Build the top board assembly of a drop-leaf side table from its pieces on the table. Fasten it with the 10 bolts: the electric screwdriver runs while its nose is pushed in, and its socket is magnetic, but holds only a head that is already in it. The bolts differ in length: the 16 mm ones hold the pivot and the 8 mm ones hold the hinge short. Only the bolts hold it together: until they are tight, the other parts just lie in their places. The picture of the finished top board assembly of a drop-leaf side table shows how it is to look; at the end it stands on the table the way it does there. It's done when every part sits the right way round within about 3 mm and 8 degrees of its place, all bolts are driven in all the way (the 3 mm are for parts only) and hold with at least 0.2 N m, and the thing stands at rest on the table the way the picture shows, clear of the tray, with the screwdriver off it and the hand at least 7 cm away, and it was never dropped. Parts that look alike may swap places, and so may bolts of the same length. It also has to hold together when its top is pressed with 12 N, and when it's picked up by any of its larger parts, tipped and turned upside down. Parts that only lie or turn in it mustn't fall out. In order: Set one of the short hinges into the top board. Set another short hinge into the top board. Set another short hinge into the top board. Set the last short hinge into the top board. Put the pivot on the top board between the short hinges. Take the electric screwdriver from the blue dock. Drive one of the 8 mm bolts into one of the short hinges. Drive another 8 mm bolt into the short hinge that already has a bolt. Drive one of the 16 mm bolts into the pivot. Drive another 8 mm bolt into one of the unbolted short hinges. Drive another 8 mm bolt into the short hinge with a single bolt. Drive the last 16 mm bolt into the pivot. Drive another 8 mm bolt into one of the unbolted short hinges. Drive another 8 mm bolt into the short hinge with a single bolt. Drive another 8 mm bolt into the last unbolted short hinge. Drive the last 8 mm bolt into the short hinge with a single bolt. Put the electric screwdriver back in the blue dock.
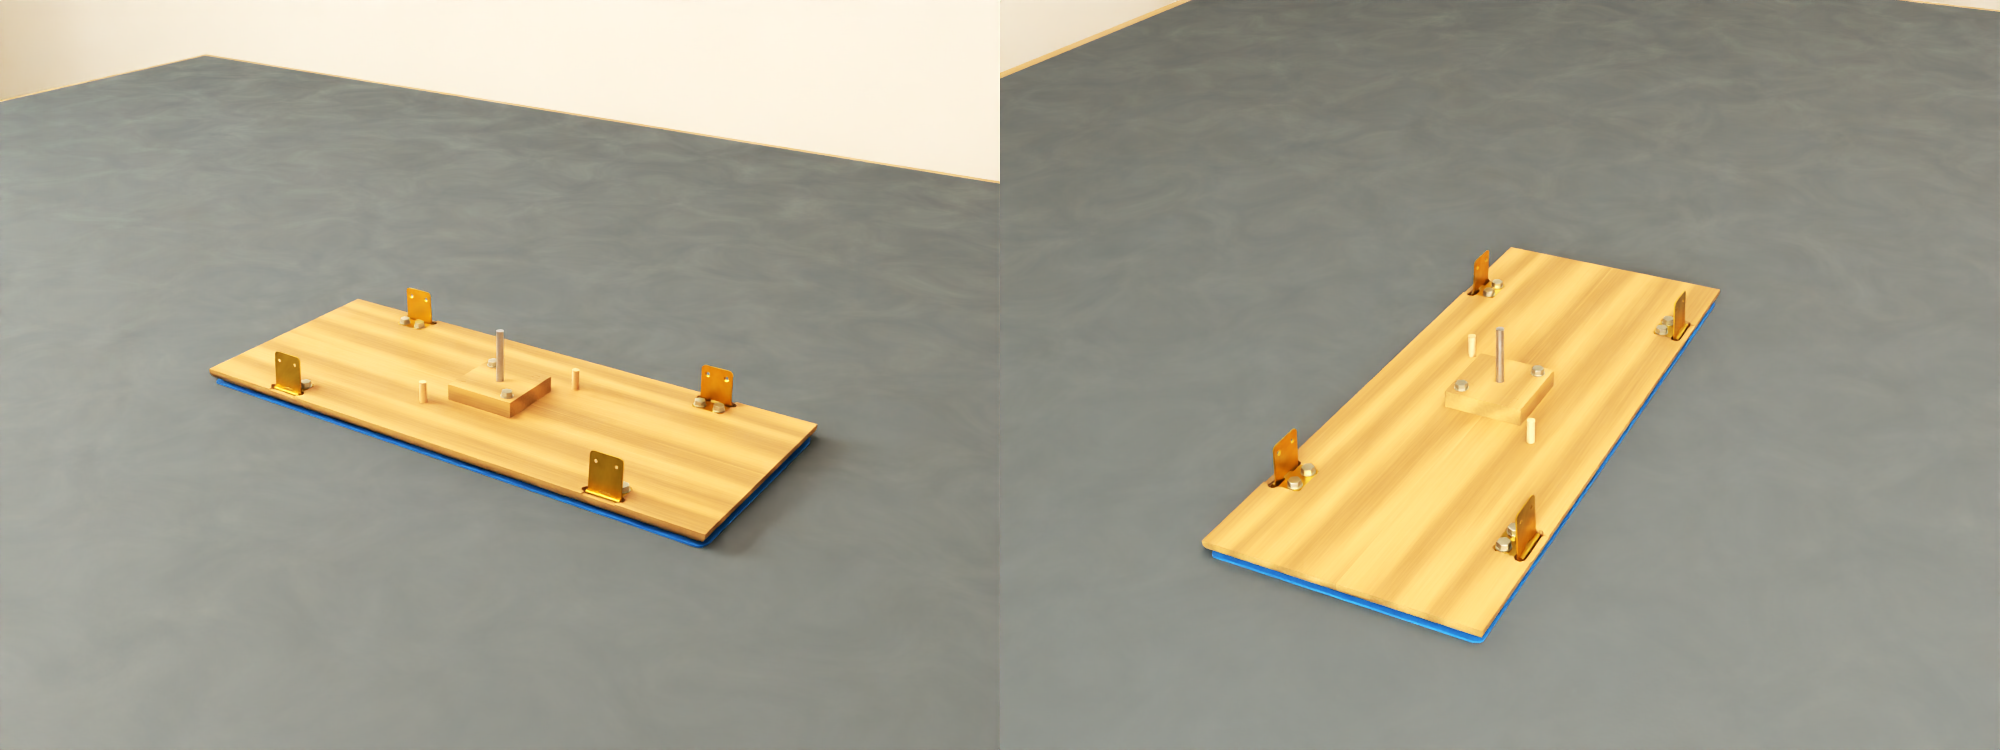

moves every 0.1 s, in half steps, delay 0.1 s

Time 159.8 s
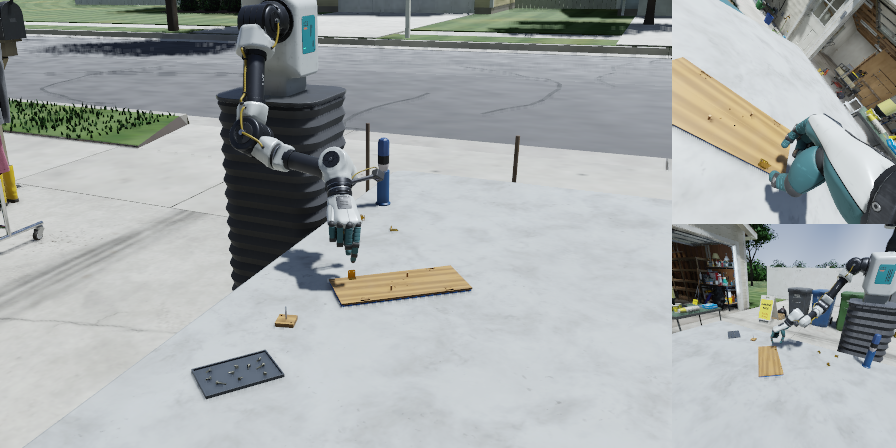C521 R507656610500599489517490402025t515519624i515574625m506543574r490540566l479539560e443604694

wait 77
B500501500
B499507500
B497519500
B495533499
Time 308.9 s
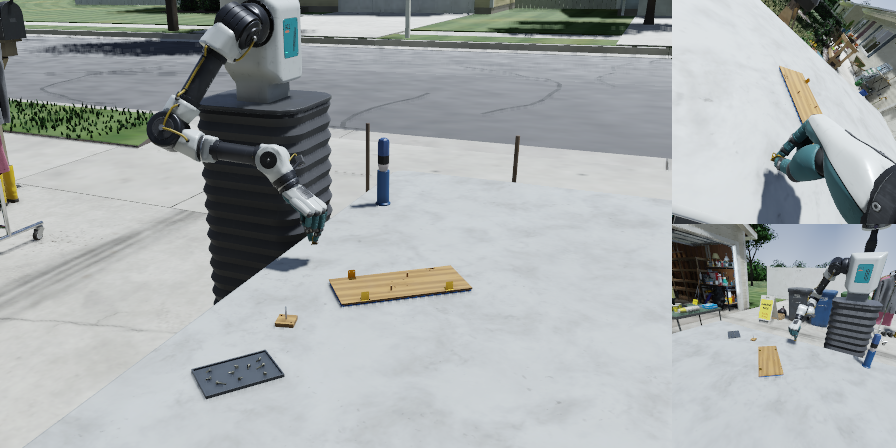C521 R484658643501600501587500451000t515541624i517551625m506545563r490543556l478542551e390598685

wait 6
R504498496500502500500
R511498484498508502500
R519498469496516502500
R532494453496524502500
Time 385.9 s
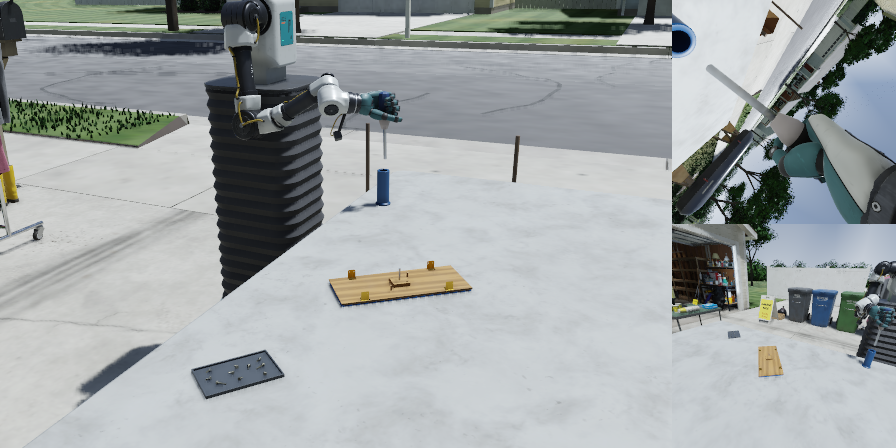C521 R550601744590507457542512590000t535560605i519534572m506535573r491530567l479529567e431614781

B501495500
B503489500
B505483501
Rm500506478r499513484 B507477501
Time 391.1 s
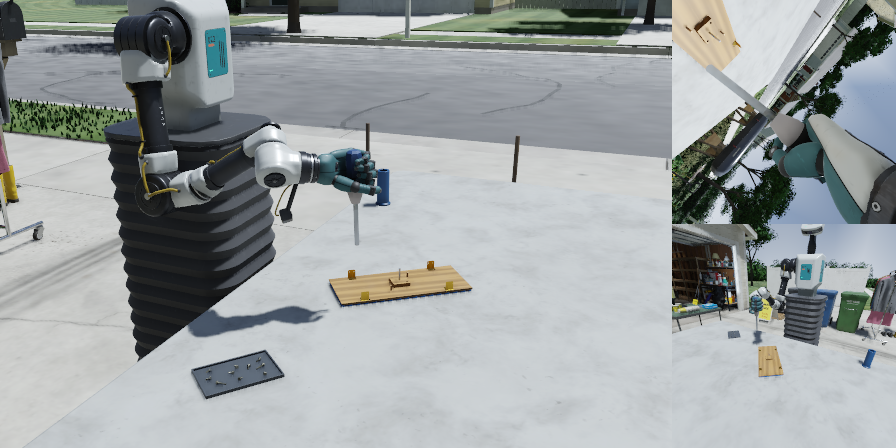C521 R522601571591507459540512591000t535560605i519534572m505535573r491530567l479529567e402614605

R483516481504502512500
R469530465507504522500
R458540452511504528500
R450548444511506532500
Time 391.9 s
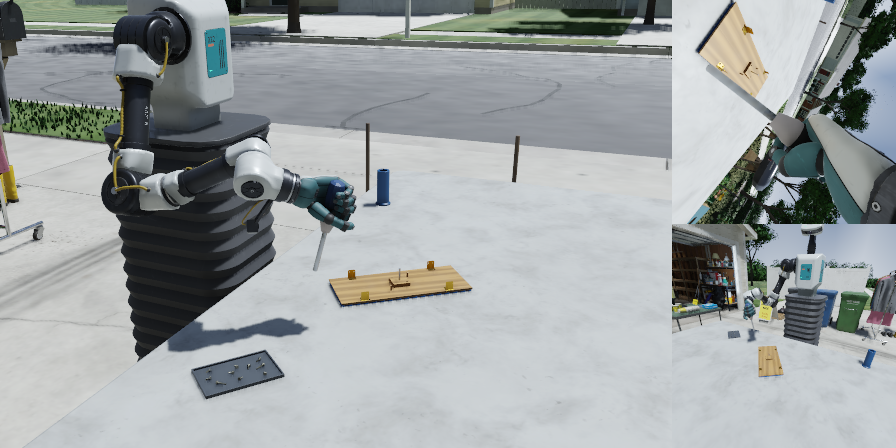C521 R506620553580542458540514591000t535560605i519534572m505535573r491530567l479529567e388606583

R452556438511506536500l498509478
R450554438511506536500
R448554440513506534500i502513488r498512484
R448556442513506534500
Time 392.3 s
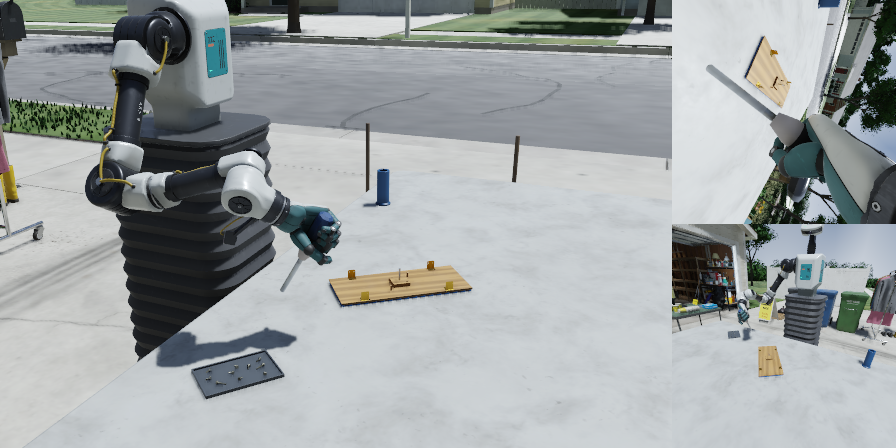C521 R495633540565564459540517590000t535560605i519534572m505535573r491530567l479529567e387600573

R452556444511506534500
R452558444511506536500m501506478l499509478
R450558444513506536500
R452554444511506534500i501513487
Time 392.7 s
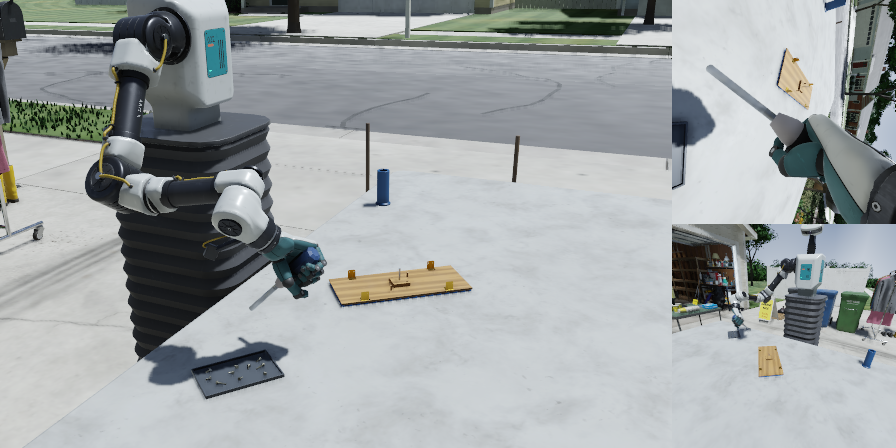C521 R484647528546581463539519590000t535560605i520535572m505535573r491530567l479529567e393598569

R458546448509506530500
R467534463507504524500
R475520477507502516500r499513485
R486506490504502510500
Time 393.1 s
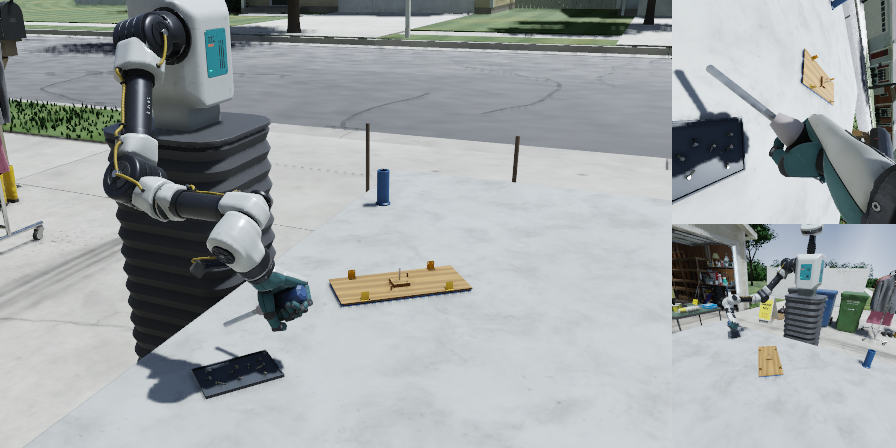C521 R476658518529590468538520590000t535560605i520534572m506535573r491530567l479529567e402595567

R494498498
hold
hold
hold
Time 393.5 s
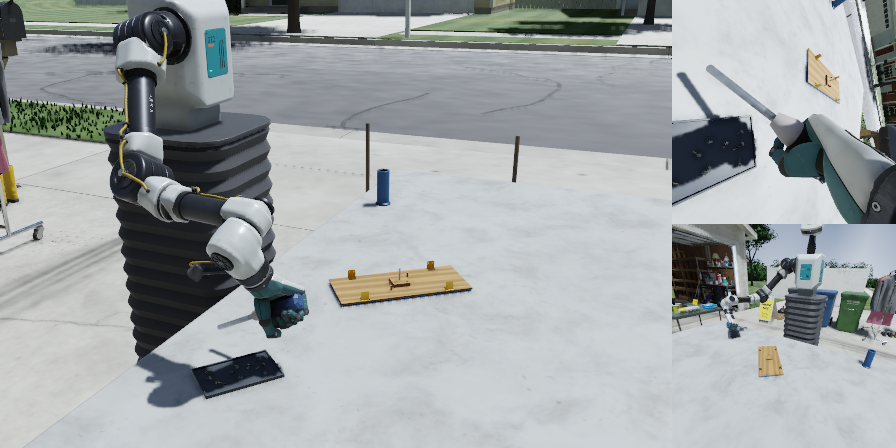C521 R474659517526591469538520590000t535560605i520534572m506535573r491530567l479529567e403595567

hold
hold
hold
Ri501513487r499513485
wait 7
Ri500513487
hold
hold
hold
hold
hold
hold
Ri501512487l499510478
Rm500506478
hold
hold
hold
hold
hold
hold
Ri502512487
hold
Rt499503498
Rl499509478
hold
Rm501506478
hold
hold
hold
Ri501512487r499513486
hold
Rl498509478
hold
hold
hold
hold
R498494502i500513487l499510478
R492492500494504498500
R486488498488510498500
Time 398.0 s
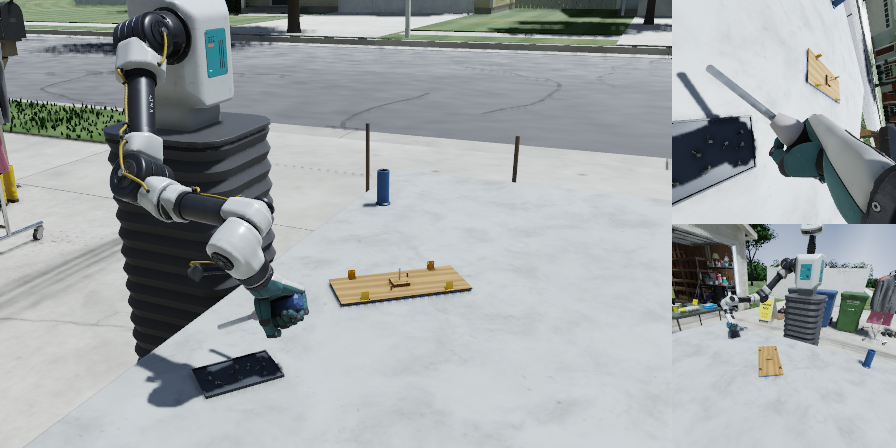C521 R474659517526591468539520590000t535560604i519534572m506535573r491530567l479529567e402595567

R478482499482516495500
R476474501476520491500r499513485
R474472503472522489500
R474474501472524489500
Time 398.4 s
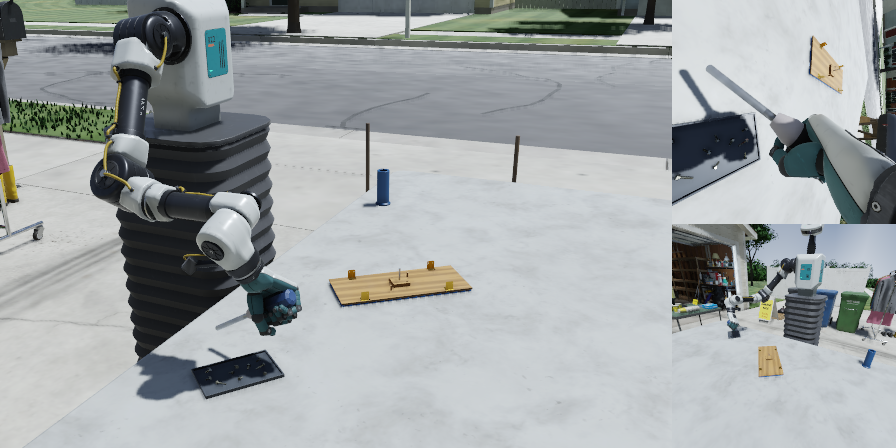C521 R470655515525584452550531581000t535561604i519534572m506535573r491530567l479529567e386597569

R474474499472524491500i501512487
R474476499470524491500
R476474497470524489500
R478474499470524489500
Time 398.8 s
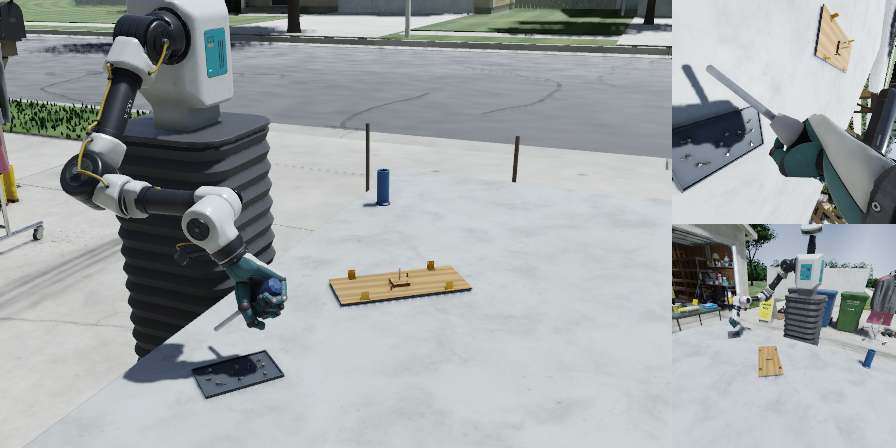C521 R464650513520570432566542563000t535561604i519534571m506535573r491530567l479529567e373597573

R478474499470524491500r498513485
R476474499470524491500
R476474497470524489500i502512487m500506478
R478474499470524489500
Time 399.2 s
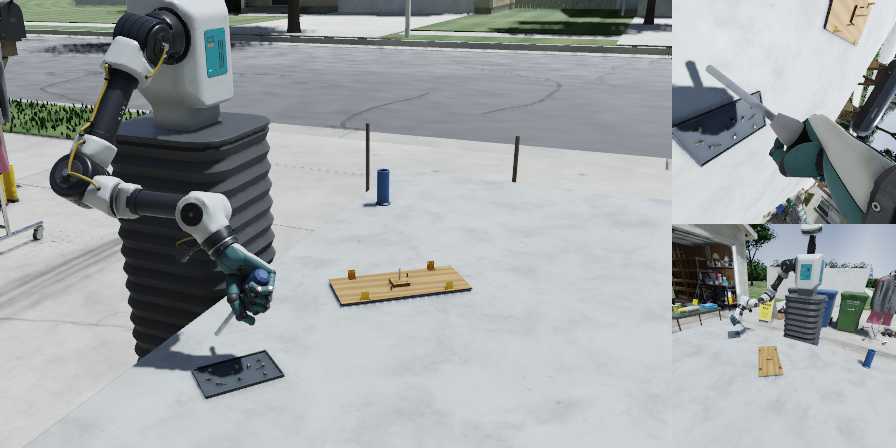C521 R459645512512553416578547541000t535561604i519534571m506535573r491530566l479529566e367599581

R478476499470524491500
R478476497470524491500r499513486l498510478
R478476495470524491500
R478476495472524491500
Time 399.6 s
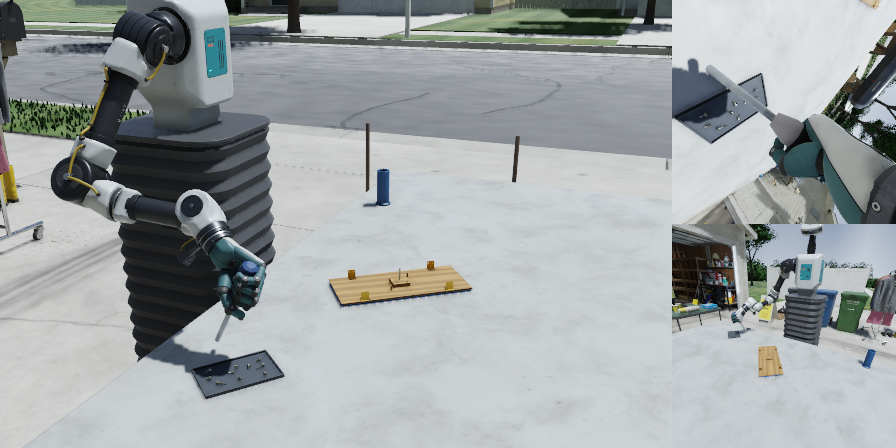C521 R453640510499534406587546516000t535560604i520534571m505535573r491530566l479528566e365603589

R478476495472524491500
R478476495470524491500l499510479
R478474495470524491500
R478472493470524491500
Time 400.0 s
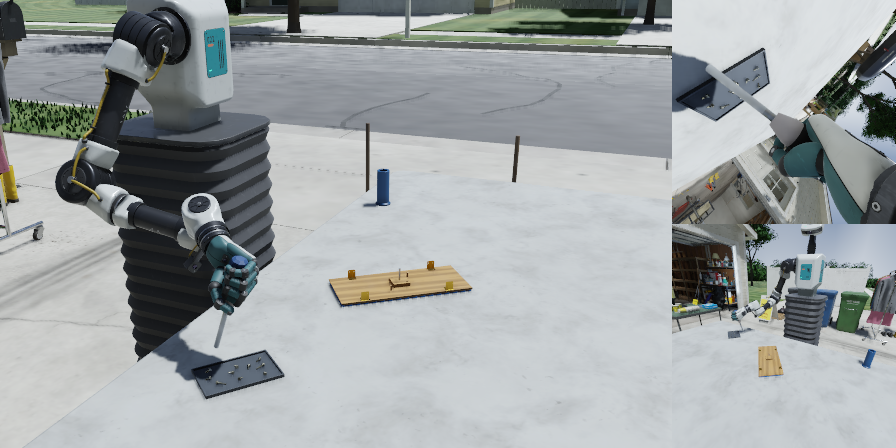C521 R448635509484515402591541491000t535560604i520534571m505535573r491530566l479528566e366605594

R478474491470524491500
R480478493470524491500r498513487
R482478493474520491500i501513487
R486482496478516491500m501506478
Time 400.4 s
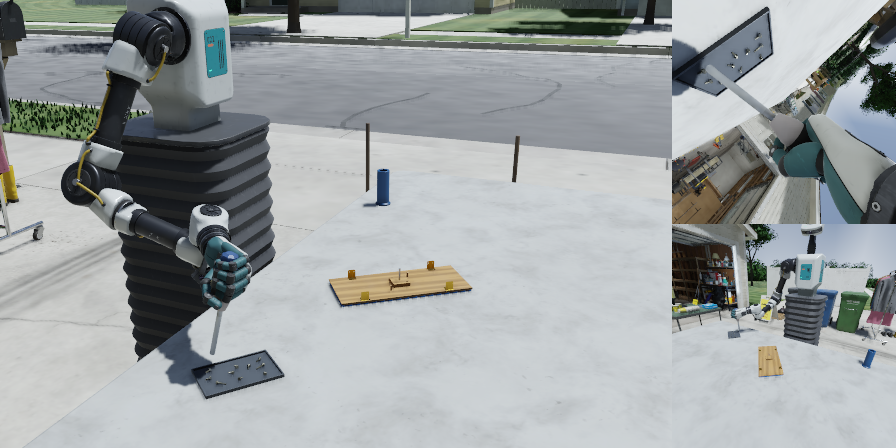C521 R442630507468496405590531468000t535560604i520534571m505535573r491530566l479528566e369607595

R492500498486512494500
R496516500494506498500
R498514502r499514488
hold
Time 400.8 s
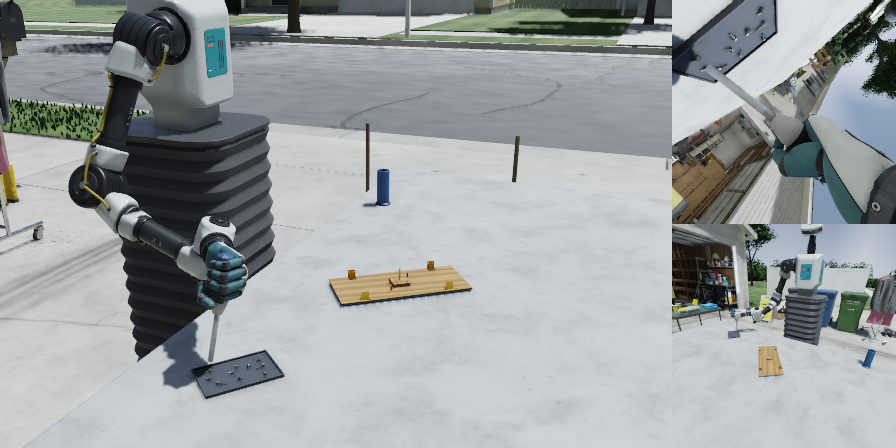C521 R440631506461489409588525460000t535561604i520535572m506533571r491530566l479529566e371608596

R502496502i501512487m500509481
hold
Rm500510482
hold
Rm499510484
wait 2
Rm499510485
Rr498513487
Ri501512486m499511486
hold
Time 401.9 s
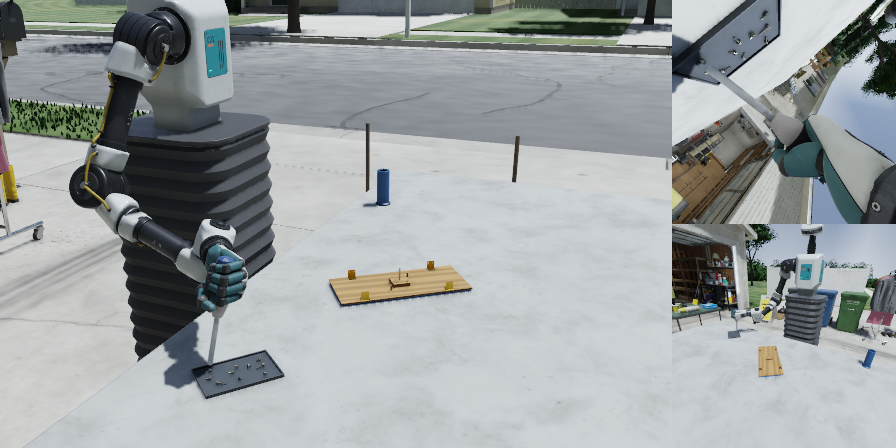C521 R440631506461489408588525460000t535561604i519535572m506532569r491530566l479529566e371608596

hold
Rl500510480
Rm500511486
hold
Rm500511487
hold
Rm499511487
Rl499510480
Rm499511488
Rr499513487
hold
Rm500511489
hold
hold
Ri502511485m499511489
hold
hold
Rt499503499
Rm500512489
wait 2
Rt499503498i501511485
Rm499512490
Rl498509480
hold
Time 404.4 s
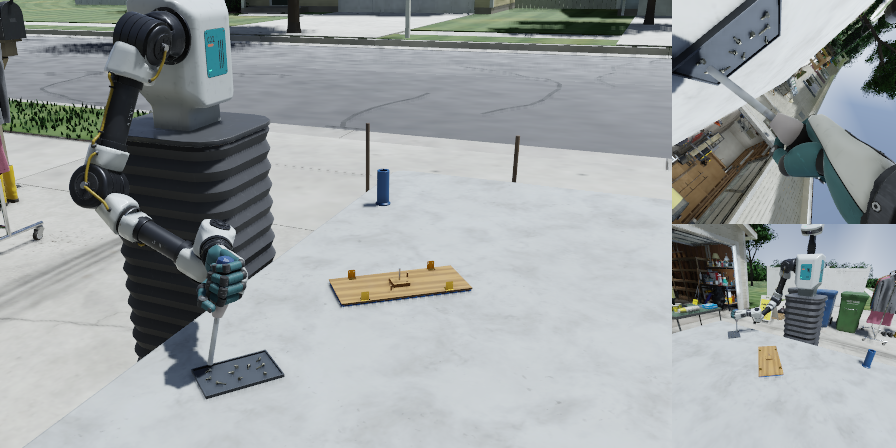C521 R440631506461489408588525460000t535561604i520535572m505533571r491530566l478529566e371608596

hold
hold
Rl499509480
hold
hold
Rl500510479
hold
Ri501511484
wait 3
R500498500502506498500
R498500498502514498500m500512490
R500500498502514498500l499509479
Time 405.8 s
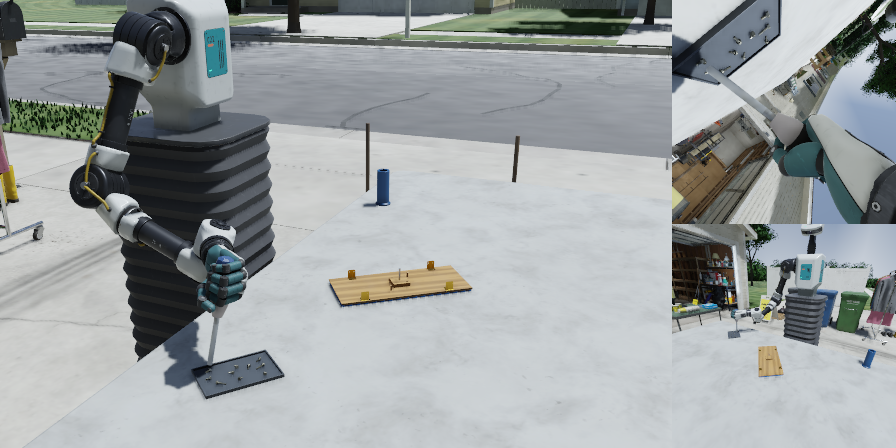C521 R440631506459489410587524457000t535561604i520535572m505533571r491530566l479529566e373609596

R500500500502508498500
R500498500r498513486
R498498502
Ri501510484
